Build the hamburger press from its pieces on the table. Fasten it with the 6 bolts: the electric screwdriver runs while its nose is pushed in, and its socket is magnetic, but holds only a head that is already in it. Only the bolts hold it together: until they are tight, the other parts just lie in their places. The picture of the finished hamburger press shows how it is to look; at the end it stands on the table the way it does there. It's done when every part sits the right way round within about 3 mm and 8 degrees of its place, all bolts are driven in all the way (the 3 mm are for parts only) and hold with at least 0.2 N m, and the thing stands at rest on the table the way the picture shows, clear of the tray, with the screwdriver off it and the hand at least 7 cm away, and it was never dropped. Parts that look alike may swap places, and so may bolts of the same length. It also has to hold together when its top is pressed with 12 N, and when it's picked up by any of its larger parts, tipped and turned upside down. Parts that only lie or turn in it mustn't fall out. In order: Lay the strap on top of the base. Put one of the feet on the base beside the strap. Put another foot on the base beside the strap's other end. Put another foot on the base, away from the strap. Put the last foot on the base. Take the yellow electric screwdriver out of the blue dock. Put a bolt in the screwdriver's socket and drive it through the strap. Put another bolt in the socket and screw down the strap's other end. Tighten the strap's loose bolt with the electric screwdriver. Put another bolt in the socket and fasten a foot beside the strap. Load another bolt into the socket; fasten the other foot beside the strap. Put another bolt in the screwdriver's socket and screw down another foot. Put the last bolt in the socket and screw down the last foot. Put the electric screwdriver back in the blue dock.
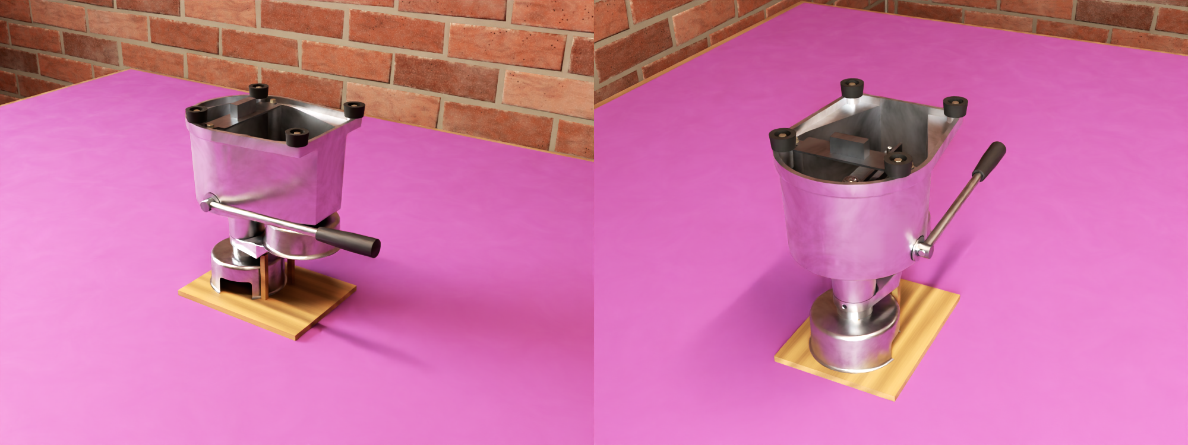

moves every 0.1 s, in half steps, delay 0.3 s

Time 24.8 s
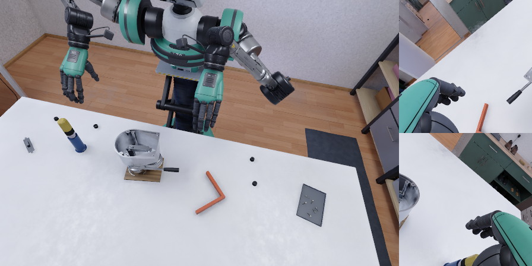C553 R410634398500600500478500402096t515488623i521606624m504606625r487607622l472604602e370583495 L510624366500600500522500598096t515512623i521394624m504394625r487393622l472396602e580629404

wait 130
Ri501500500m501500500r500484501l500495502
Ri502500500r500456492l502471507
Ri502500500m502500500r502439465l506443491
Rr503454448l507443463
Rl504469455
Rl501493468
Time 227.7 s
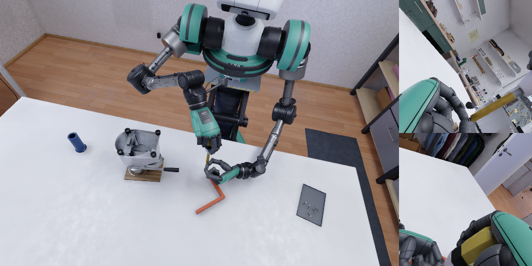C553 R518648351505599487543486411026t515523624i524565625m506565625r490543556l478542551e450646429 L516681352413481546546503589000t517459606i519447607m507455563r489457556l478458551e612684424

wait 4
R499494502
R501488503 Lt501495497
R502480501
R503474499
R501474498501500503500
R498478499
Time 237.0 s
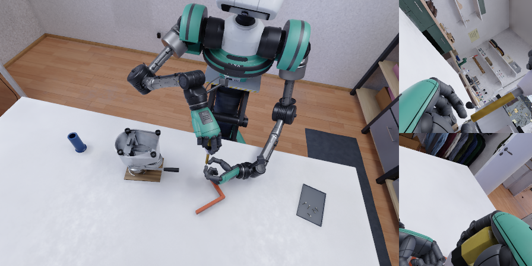C553 R518648351504599487543487411026t514524624i524565625m506565625r490543556l478542551e451646428 L516681352413481545546503589001t518465606i518441608m507457574r490460565l478460558e612684424

R462430498 L510500495
R436430499t504528491 L523502490
R420432501 L541506482502496494500e530496494
R414438506 L552510475506490490500
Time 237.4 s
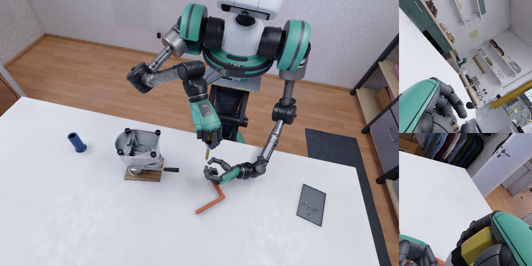C553 R517638351504599487543487411026t514524624i524565625m506565625r490543556l478542551e452642425 L517681352413481545546503589001t518465606i518441608m507457574r490460566l479461559e612684424

R411452504 L558510477511484483500
R406466500t503528491 L555506485512478479500
R403478497 L557506492514476475500
R401488496498500499500 L557508492516474476500e592470512
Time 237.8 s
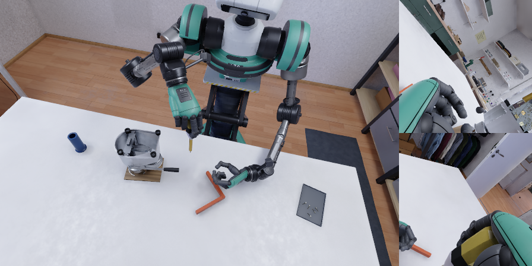C553 R500625351504599487543487411026t515523624i524565625m506564625r490543556l478542551e447636427 L525683347410484541542498591001t518465606i518441608m507457574r490460566l479461560e617683423

R398494497 L557508492516476476500
R394496496500500500500 L556506489514476475500
R396494496e478486528 L551506490515476473500
R404494499 L549504491516476476500e587402463
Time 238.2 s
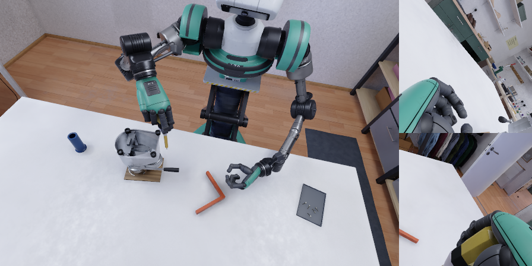C553 R479622351505599487543486411026t515523624i524565625m506564625r490543556l478542551e441634433 L537685344403498523523483596001t518465606i518441608m507457574r490460566l479461560e634679427

R420494501 L545502494514480482500
R435496501 L536502497510484485500
R444496500 L532502495510484485500e512498518
R452508501 L540504492512480481500
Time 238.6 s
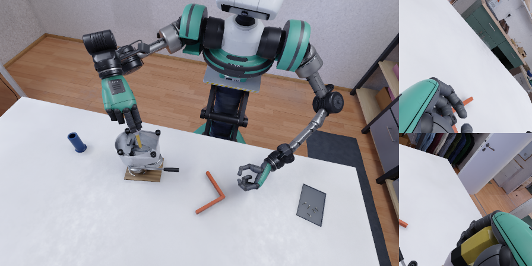C553 R461621350505599487543486411026t515523624i524565625m506564625r490543556l478542551e436632439 L547687342401512509505472596001t518465606i518441608m507457574r490460566l479461560e653663422

R463522501 L548504486513476477500
R480526501 L551504483516474476500
R493518502 L551504483516474474500
R502508501 L551506485516476474500
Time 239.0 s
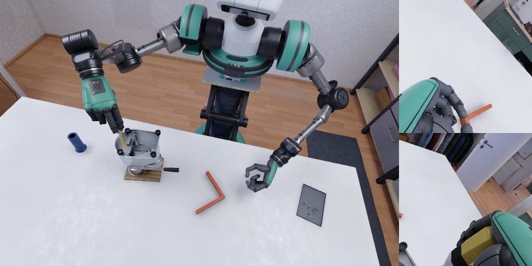C553 R447623350505599487543486411026t515523624i524565625m506564625r490543556l478542551e435631441 L556688340403526496487464592001t518465606i518441608m507457574r490460566l479461560e658660424

Rt502528491 L550506487514476475500
L550508487514474475500
L548508486516474474500
L548508486516476474500
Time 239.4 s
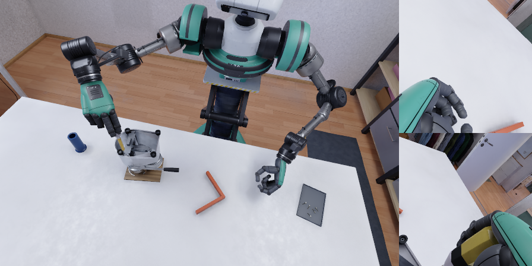C553 R445627350505599487543486411026t515523624i524565625m506564625r490543556l478542551e434632443 L565690336410542484466459585001t518465606i518441608m507457574r490460566l479461560e658661428

Rt503528491 L548508486516476474500
L550510487516474474500
L550508487516474474500e489494472
L549508489516476474500
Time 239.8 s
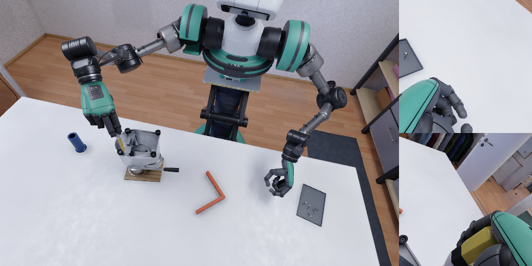C553 R446627350505599487543486411026t515523624i524565625m506564625r490543556l478542551e434633443 L578692333425561474442459571001t518465606i518441608m507457574r490460566l479461560e657661426

L548508486515476473500
L548510486516476474500
L549510485516476474500
L551508485516476474500
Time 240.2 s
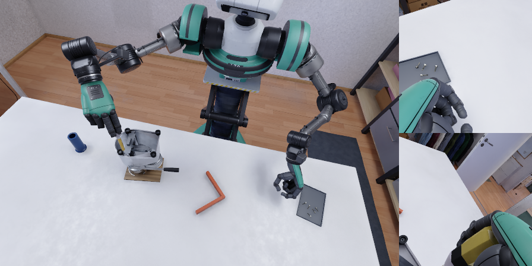C553 R446627350505599487543486411026t515523624i524565625m506564625r490543556l478542551e434632443 L589695330443576469424465554001t518465606i518441608m507457574r490460566l479461560e655660421

L549508485515474473500
L550506483514474475500
L550506483516476476500
L550506483516476474500
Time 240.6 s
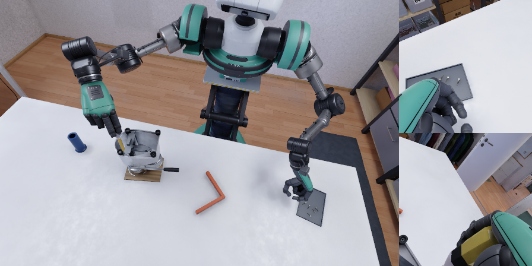C553 R446627350505599487543486411026t515523624i524565625m506564625r490543556l478542551e434633443 L600697326464588470410475536001t518465606i518441608m507457574r490460566l479461560e651660415

L550506483515476473500
L544514487513478477500
L536522490511482483500
L522526493506488490500
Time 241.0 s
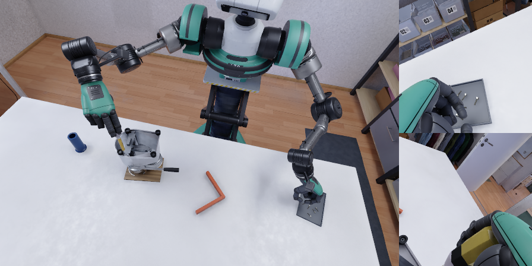C553 R446627350504599487543486411026t515523624i524565625m506564625r490543556l478542551e434632443 L611699323485596475402489517001t518465606i518441608m507457574r490460566l479461560e644660408

L509522499
R499496502 L502514501
hold
hold
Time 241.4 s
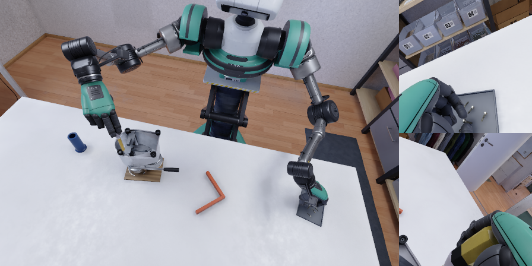C553 R446627350505599487543486411026t515523624i524565625m506564625r490543556l478542551e434632443 L618704321498598481400499505001t518465606i518441608m507457574r490460566l479461560e639660403

hold
hold
hold
hold
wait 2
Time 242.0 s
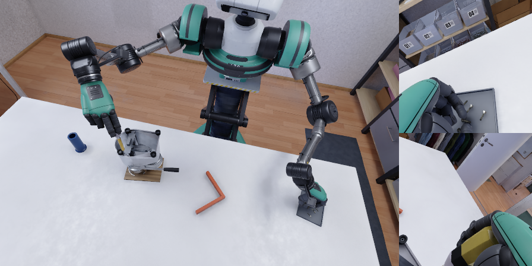C553 R445627350505599487543486411026t515523624i524565625m506564625r490543556l478542551e434632443 L618705321498598481400499505001t518465606i518441608m507457574r490460566l479461560e638660404

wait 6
Rt504528491
hold
hold
Rt503528491
hold
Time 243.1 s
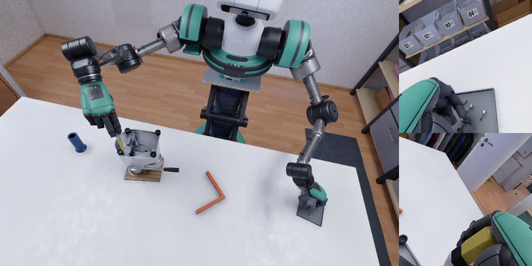C553 R445627350505599487543486411026t515523624i524565625m506564625r490543556l478542551e434632443 L618705321498598481400499505001t518465606i518441608m507457574r490460566l479461560e639660404

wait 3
R501498503
R499502502
R500504500t502528491
R502504501
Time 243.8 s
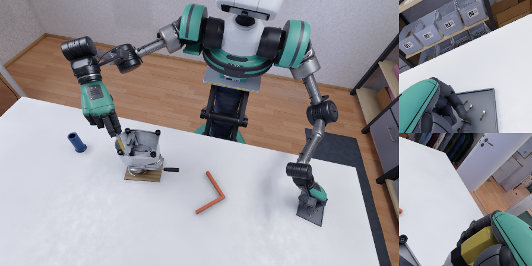C553 R445627350505599487543486411026t515523624i524565625m506564625r490543556l478542551e434632443 L618705321498598481400499505001t518465606i518441608m507457574r490460566l479461560e639660404

R504504501
R504504501
R503504503
R501504503
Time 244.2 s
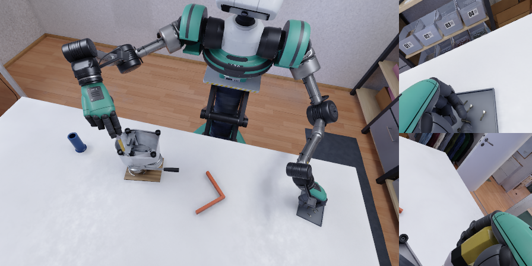C553 R445628350505599487543486411026t515523624i524565625m506564625r490543556l478542551e434633443 L618705321498598481400499505001t518465606i518441608m507457574r490460566l479461560e639660404

R501504503
R499504502
R499504502
R499506502
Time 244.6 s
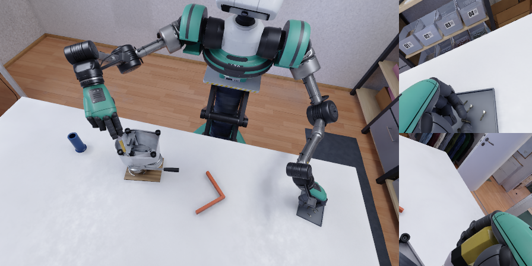C553 R446630350505599487543486411026t515523624i524565625m506564625r490543556l478542551e434634444 L618705321498598481400499505001t518465606i518441608m507457574r490460566l479461560e639660404

R501506503
R502496501
hold
hold
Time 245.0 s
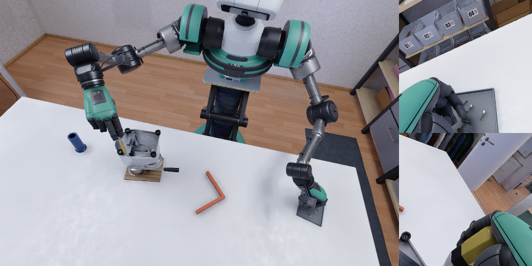C553 R446631350505599487543486411026t515523624i524565625m506564625r490543556l478542551e434635445 L618705321498598481400499505001t518465606i518441608m507457574r490460566l479461560e639660404

hold
hold
hold
hold
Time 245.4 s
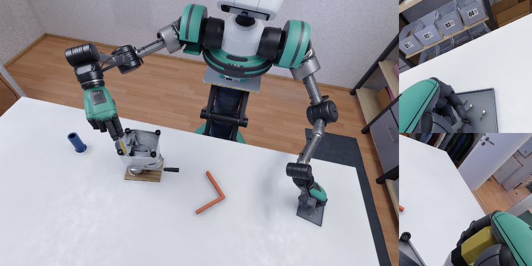C553 R446631350505599487543486411026t515523624i524565625m506564625r490543556l478542551e434635445 L618705321498598481400499505001t518465606i518441608m507457574r490460566l479461560e639660404

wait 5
R502492501t503528491
hold
hold
R499496502
hold
hold
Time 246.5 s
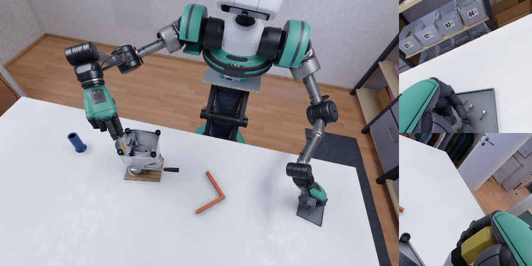C553 R446630350505599487543486411026t515523624i524565625m506564625r490543556l478542551e434634444 L618705321498598481400499505001t518465606i518441608m507457574r490460566l479461560e639660404

hold
hold
hold
hold
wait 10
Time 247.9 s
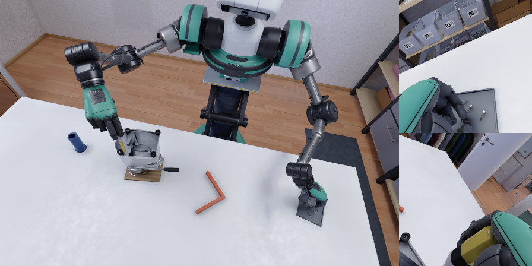C553 R446630350505599487543486411026t515523624i524565625m506564625r490543556l478542551e434634444 L618705321498598481400499505001t518465606i518441608m507457574r490460566l479461560e639660404

R502498501
R503500499
R503502499
R503504499
R502506501
R501496503
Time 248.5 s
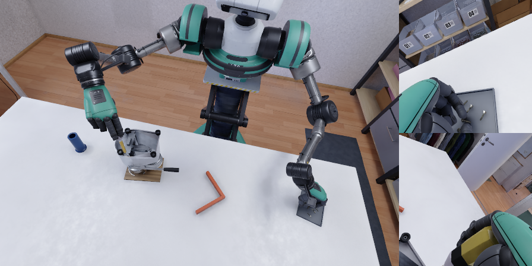C553 R446631350505599487543486411026t515523624i524565625m506564625r490543556l478542551e434634444 L618705321498598481400499505001t518465606i518441608m507457574r490460566l479461560e639660404

R500496500
hold
hold
hold
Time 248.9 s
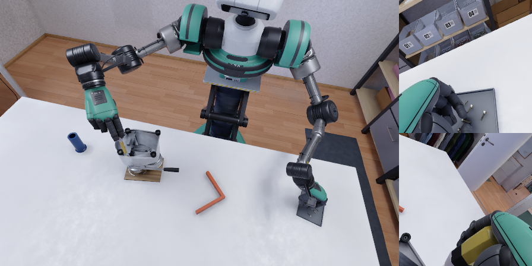C553 R446631350504599487543486411026t515523624i524565625m506564625r490543556l478542551e434635444 L618705321498598481400499505001t518465606i518441608m507457574r490460566l479461560e639660404

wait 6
R502494501
R502492501
R502492501
hold
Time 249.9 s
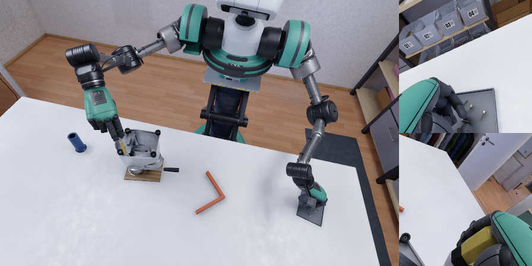C553 R446631350505599487543486411026t515523624i524565625m506564625r490543556l478542551e434635444 L618705321498598481400499505001t518465606i518441608m507457574r490460566l479461560e639660404

hold
hold
Rt504528491
hold
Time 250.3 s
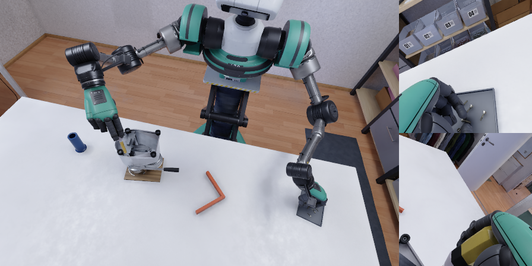C553 R446630350505599487543486411026t515523624i524565625m506564625r490543556l478542551e434634444 L618705321498598481400499505001t518465606i518441608m507457574r490460566l479461560e639660404

hold
Rt503528491
hold
hold
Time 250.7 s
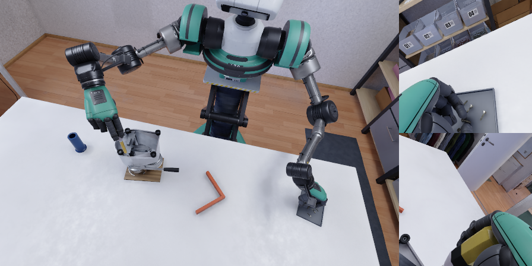C553 R446630350505599487543486411026t516523624i524565625m506564625r490543556l478542551e434634444 L618705321498598481400499505001t518465606i518441608m507457574r490460566l479461560e639660404

hold
hold
hold
Rt502528491
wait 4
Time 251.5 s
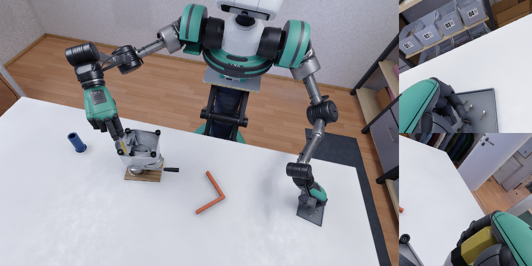C553 R446630350505599487543486411026t515523624i524565625m506564625r490543556l478542551e434634444 L618705321498598481400499505001t518465606i518441608m507457574r490460566l479461560e639660404

hold
R499498502
R497500503
R497500503
R497502501
R500504500
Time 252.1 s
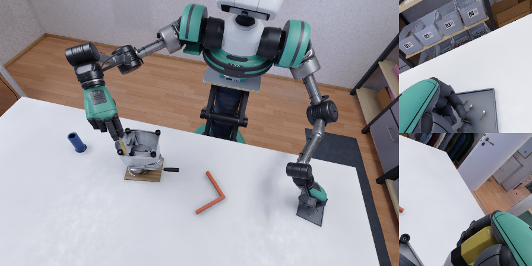C553 R446631350505599487543486411026t515523624i524565625m506564625r490543556l478542551e434634444 L618705321498598481400499505001t518465606i518441608m507457574r490460566l479461560e639660404

R502504501
R502496501
hold
hold
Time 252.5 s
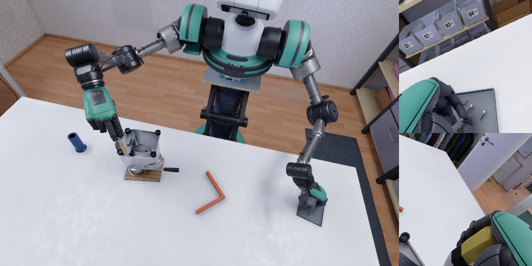C553 R446631350505599487543486411026t515523624i524565625m506564625r490543556l478542551e434635444 L618705321498598481400499505001t518465606i518441608m507457574r490460566l479461560e639660404

hold
hold
hold
hold
hold
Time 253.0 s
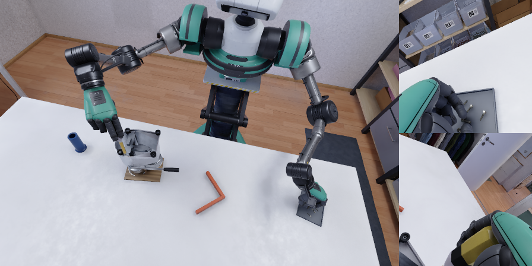C553 R446631350505599487543486411026t515523624i524565625m506564625r490543556l478542551e434635444 L618705321498598481400499505001t518465606i518441608m507457574r490460566l479461560e639660404

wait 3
R499492502
R501490503
Rt503528491
R502496501
hold
hold
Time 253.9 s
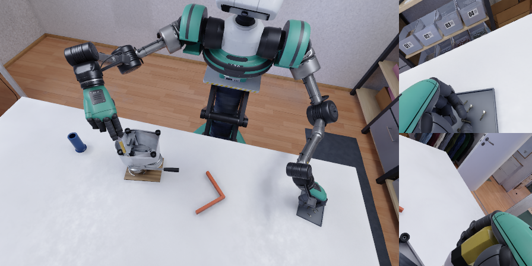C553 R446630350505599487543486411026t515523624i524565625m506564625r490543556l478542551e434634444 L618705321498598481400499505001t518465606i518441608m507457574r490460566l479461560e639660404

hold
hold
hold
hold
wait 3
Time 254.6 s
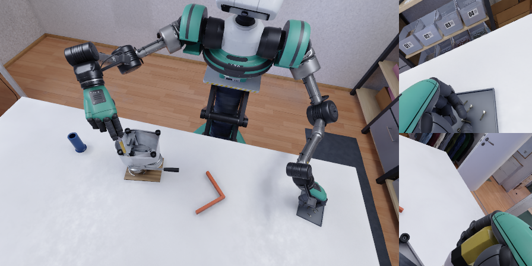C553 R446630350505599487543486411026t515523624i524565625m506564625r490543556l478542551e434634444 L618705321498598481400499505001t518465606i518441608m507457574r490460566l479461560e639660404

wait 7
R501498503
R501500503
R501502503
R501504503t504528491
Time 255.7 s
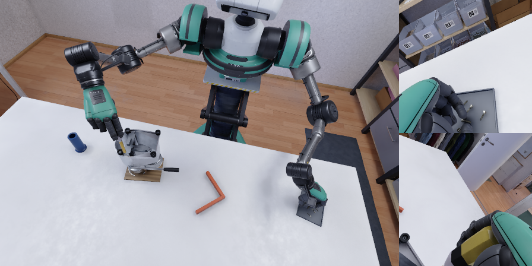C553 R446630350505599487543486411026t515523624i524565625m506564625r490543556l478542551e434634444 L618705321498598481400499505001t518465606i518441608m507457574r490460566l479461560e639660404

R502504501
R502504501
R502504501
R501504503t503528491
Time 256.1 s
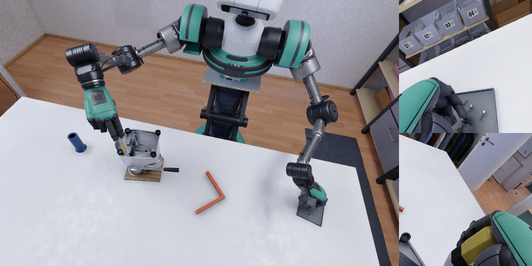C553 R446631350505599487543486411026t515523624i524565625m506564625r490543556l478542551e434635444 L618705321498598481400499505001t518465606i518441608m507457574r490460566l479461560e639660404

R501504503
R501504503
R500496500
R500496500
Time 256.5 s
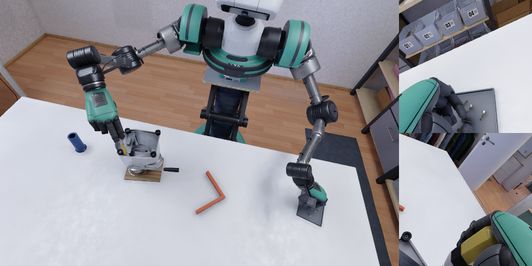C553 R446633350504599487543486411026t515523624i524565625m506564625r490543556l478542551e434636445 L618705321498598481400499505001t518465606i518441608m507457574r490460566l479461560e639660404

hold
hold
Rt502528491
hold
